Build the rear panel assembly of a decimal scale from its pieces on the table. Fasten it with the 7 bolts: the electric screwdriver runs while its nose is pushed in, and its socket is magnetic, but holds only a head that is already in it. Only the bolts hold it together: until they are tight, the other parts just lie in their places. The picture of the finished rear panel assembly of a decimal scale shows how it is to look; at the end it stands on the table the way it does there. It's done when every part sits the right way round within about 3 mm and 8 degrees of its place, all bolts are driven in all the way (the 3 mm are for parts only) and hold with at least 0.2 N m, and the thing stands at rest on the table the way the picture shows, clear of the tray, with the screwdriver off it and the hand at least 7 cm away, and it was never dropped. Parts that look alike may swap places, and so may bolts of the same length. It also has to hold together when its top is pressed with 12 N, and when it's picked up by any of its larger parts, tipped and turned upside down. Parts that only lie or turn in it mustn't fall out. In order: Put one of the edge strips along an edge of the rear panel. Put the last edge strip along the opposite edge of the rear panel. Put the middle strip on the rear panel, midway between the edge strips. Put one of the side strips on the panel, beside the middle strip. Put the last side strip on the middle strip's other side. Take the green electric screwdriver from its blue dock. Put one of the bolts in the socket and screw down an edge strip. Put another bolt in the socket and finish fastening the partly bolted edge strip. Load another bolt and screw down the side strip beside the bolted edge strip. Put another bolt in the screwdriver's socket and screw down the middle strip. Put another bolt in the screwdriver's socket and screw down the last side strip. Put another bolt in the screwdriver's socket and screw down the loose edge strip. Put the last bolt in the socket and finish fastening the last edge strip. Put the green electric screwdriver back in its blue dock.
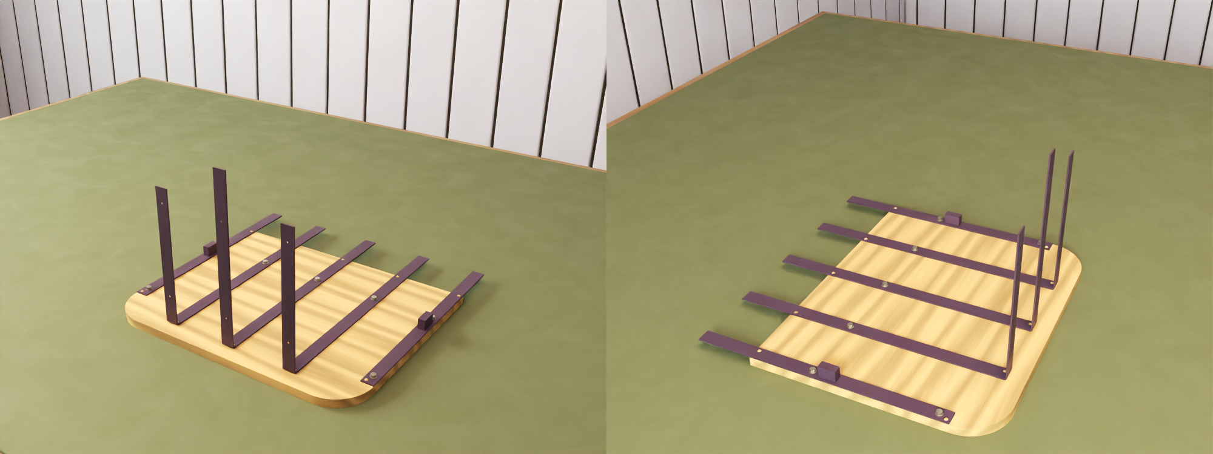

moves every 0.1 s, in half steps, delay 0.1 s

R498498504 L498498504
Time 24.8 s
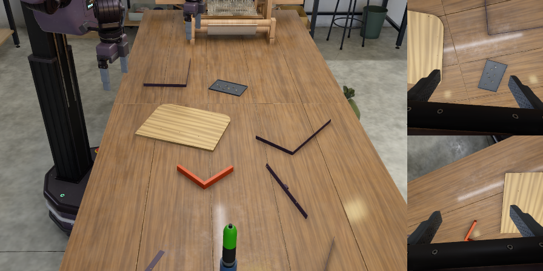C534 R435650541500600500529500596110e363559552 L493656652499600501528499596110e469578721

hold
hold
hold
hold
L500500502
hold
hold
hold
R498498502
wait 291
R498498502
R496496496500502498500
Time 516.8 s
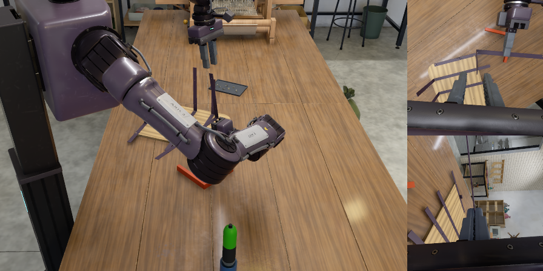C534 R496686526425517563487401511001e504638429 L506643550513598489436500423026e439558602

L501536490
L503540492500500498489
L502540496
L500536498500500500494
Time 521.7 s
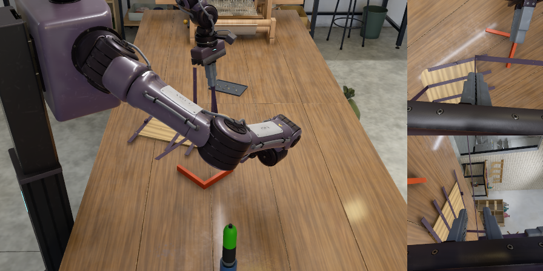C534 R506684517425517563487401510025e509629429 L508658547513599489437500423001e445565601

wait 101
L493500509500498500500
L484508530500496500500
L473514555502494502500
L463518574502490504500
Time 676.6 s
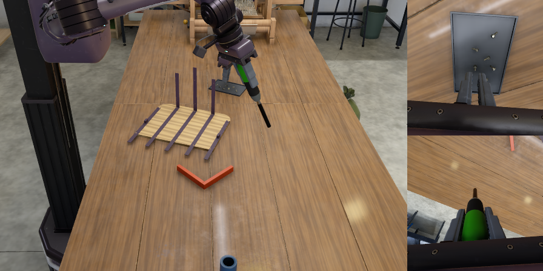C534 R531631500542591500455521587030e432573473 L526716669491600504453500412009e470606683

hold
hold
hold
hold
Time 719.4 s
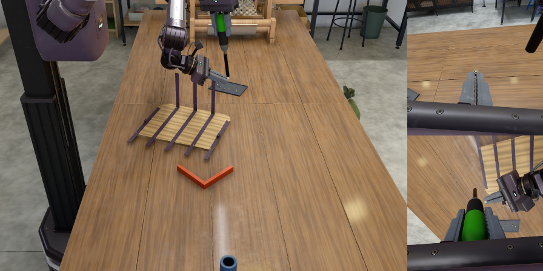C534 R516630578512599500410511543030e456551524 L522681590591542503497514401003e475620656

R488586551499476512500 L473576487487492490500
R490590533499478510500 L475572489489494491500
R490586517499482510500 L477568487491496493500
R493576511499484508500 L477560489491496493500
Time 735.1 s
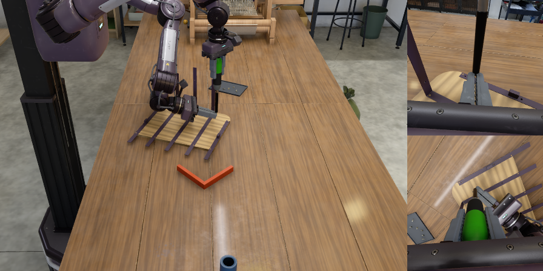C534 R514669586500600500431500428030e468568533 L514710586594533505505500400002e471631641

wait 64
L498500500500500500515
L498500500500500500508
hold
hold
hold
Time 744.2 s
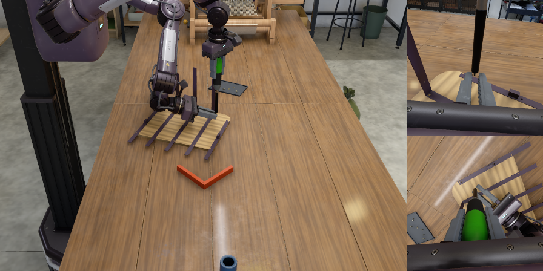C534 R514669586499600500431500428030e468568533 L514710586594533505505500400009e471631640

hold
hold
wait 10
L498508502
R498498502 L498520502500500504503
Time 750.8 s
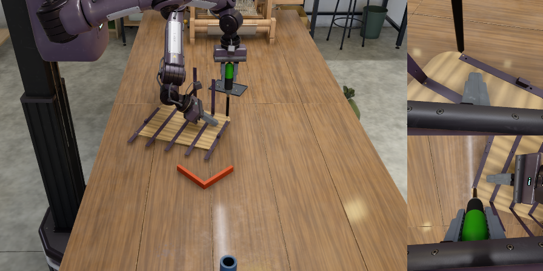C534 R525678594500600500400500494030e474584544 L514720586579561504506500400000e474625643

hold
hold
hold
hold
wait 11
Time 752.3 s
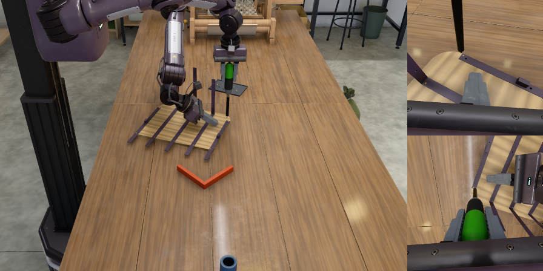C534 R525678594500600500400500494030e474584544 L514720586579561504506500400000e474625643

hold
hold
hold
hold
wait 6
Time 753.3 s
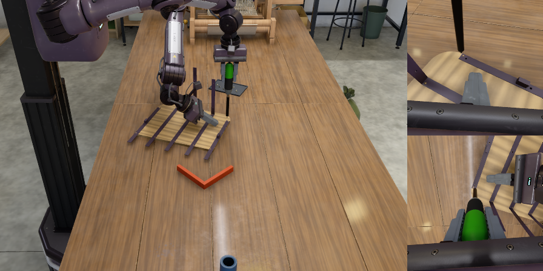C534 R525678594500600500400500494030e474584544 L514720586579561504506500400000e474625643

hold
hold
hold
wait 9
R496500498
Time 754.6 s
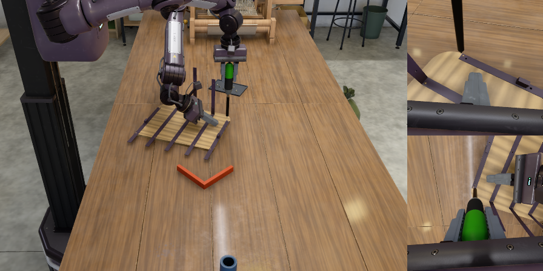C534 R525678594500600500400500494030e474584544 L514720586579561504506500400000e474625643

R496504496
R499506494
R499506492
R499506492
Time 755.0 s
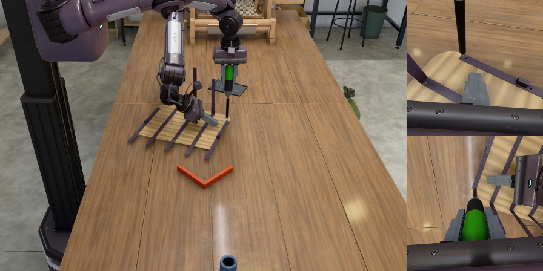C534 R525679593500600500400500494030e474584543 L514720586579561504506500400000e474625643

R497506494
R496506498
R496504500
R496502500
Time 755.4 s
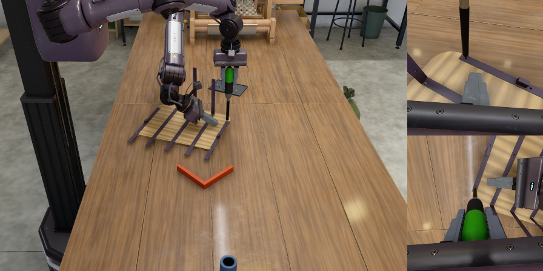C534 R525681592500600500400500494030e474585542 L514720586579561504506500400000e474625643

R496502500
R498502500
R498502500
R498500500
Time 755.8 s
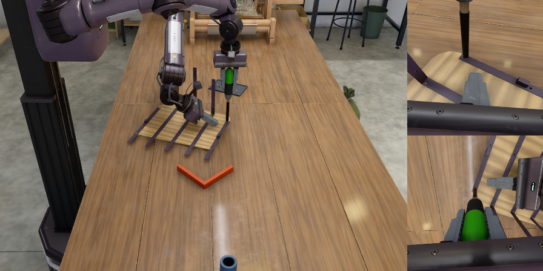C534 R525682592500600500400500494030e474586542 L514720586579561504506500400000e474625643

R500500500
hold
R496498502
hold
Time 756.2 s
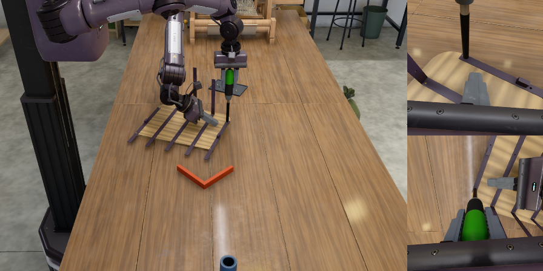C534 R525683592500600500400500494030e474586543 L514720586579561504506500400000e474625643

R496498502
R496498500
hold
R496498498
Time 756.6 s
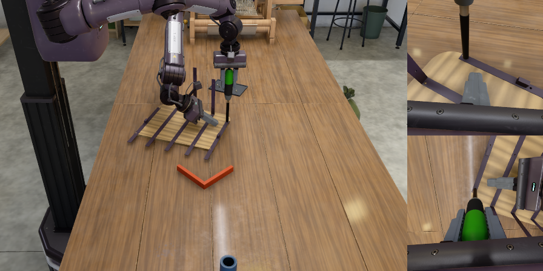C534 R524683592500600500400500494030e474586543 L514720586579561504506500400000e474625643

hold
R498500498
hold
R500500500
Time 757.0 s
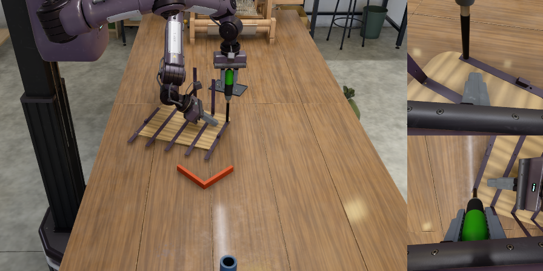C534 R525683592500600500400500494030e475586542 L514720586579561504506500400000e474625643

R500500502
R498500502
hold
Re500498504
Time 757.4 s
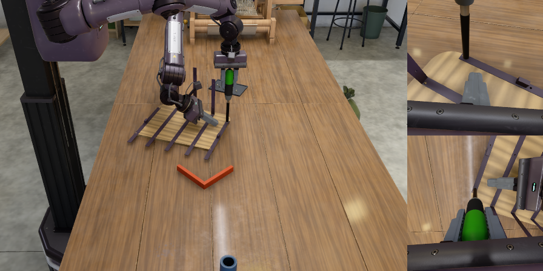C534 R525683592500600500400500494030e475587543 L514720586579561504506500400000e474625643

R498502500
hold
hold
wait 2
R498504500
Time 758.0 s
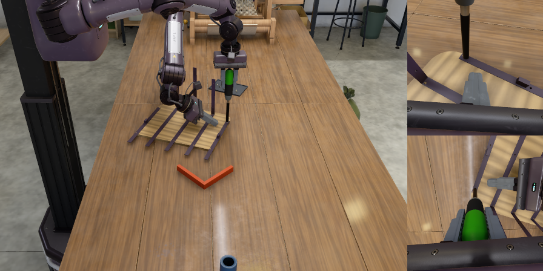C534 R525683592500600500400500494030e474586543 L514720586579561504506500400000e474625642

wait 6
R498504500
hold
R496504502
hold
hold
R498504500
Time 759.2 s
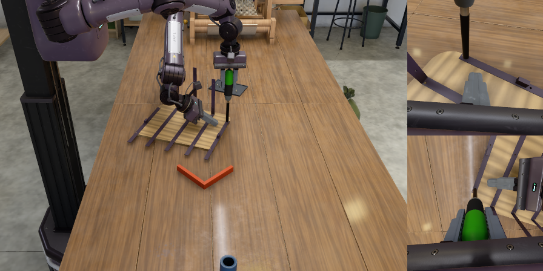C534 R524683592500600500400500494030e474586543 L514720586579561504506500400000e474625642

hold
R498506500
hold
hold
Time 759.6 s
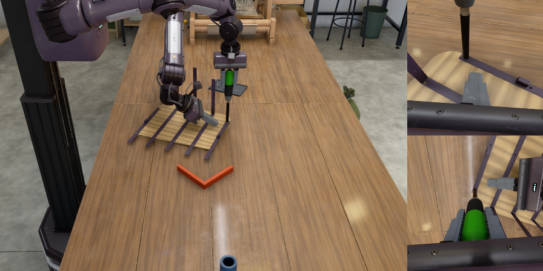C534 R525683592500600500400500494030e474586543 L514720586579561504506500400000e474625642

hold
hold
hold
hold
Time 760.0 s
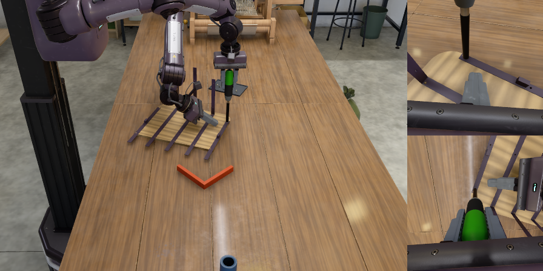C534 R525683592500600500400500494030e474586543 L514720586579561504506500400000e474625642

R496506500
hold
hold
hold
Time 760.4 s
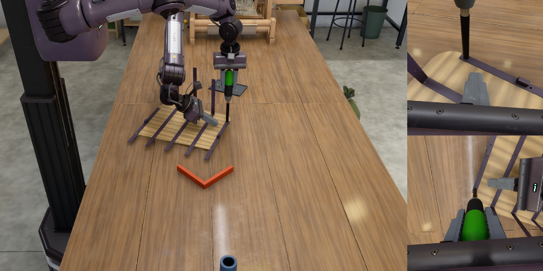C534 R525684592500600500400500494030e474586543 L514720586579561504506500400000e474625642

R498506500
hold
hold
hold
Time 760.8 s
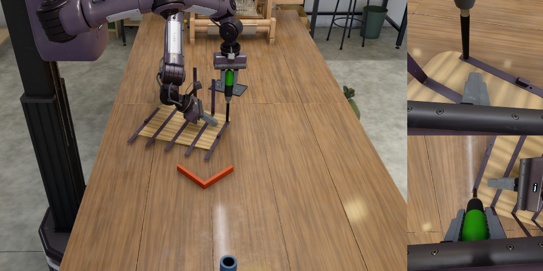C534 R525684592500600500400500494030e474586543 L514720586579561504506500400000e474625642

hold
hold
hold
hold
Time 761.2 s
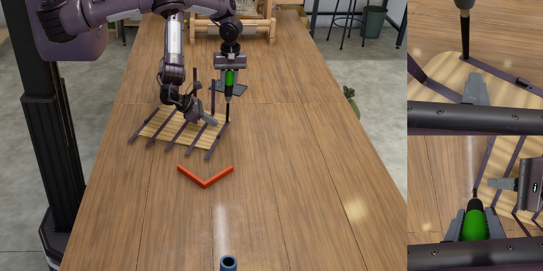C534 R525684592500600500400500494030e474586543 L514720586579561504506500400000e474625642

R498506500
hold
hold
hold
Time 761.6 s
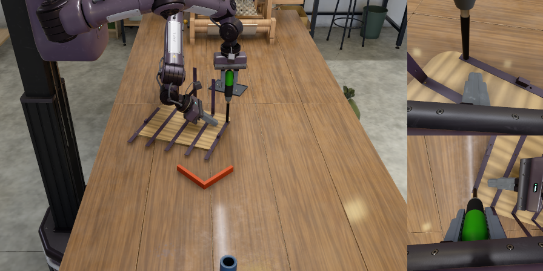C534 R525684592500600500400500494030e475587543 L514720586579561504506500400000e474625642

R496506500
hold
hold
hold
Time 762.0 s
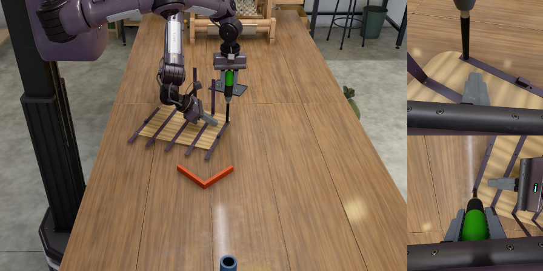C534 R525684592500600500400500494030e475587543 L514720586579561504506500400000e474625642

hold
hold
hold
hold
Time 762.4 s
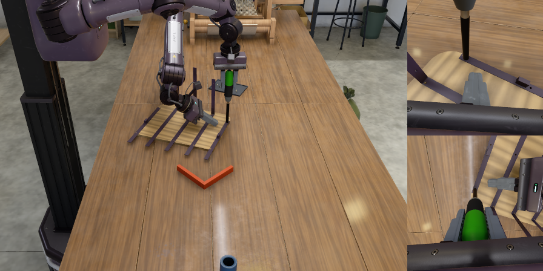C534 R525684592500600500400500494030e475587543 L514720586579561504506500400000e474625642

hold
hold
hold
hold
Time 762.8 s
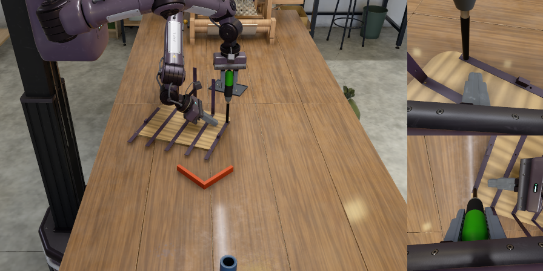C534 R525684592500600500400500494030e475587543 L514720586579561504506500400000e474625642

hold
hold
hold
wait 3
R498502500
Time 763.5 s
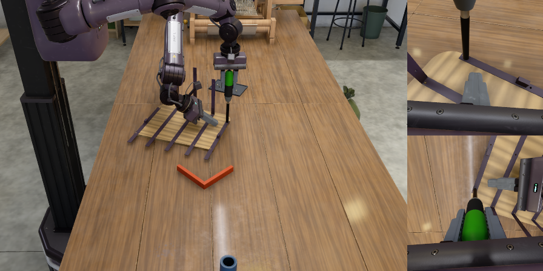C534 R525684592500600500400500494030e475587543 L514720586579561504506500400000e474625642

R498492500
R498480500
R498466500
R496452500
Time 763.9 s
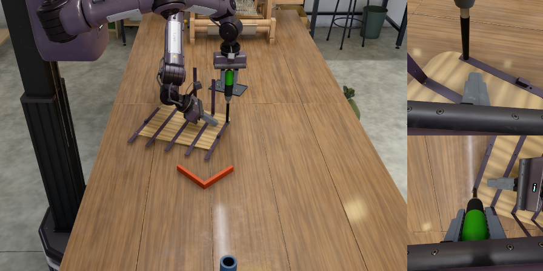C534 R525682592500600500400500494030e474584542 L514720586579561504506500400000e474625642

R494452501
R496454500
R498460500
R500468500
